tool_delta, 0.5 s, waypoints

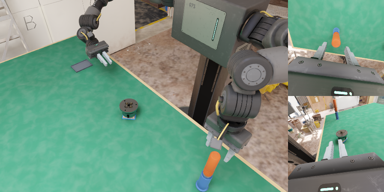R -182 648 887, 61 29 -74, -77 -1 -64, 17. L 223 574 348, 0 100 0, -62 1 78, 57. Base. Camera 827, 0 71 71, 100 0 0

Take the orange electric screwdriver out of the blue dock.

R500500500500500500500 L503500592500500500488 B500500500
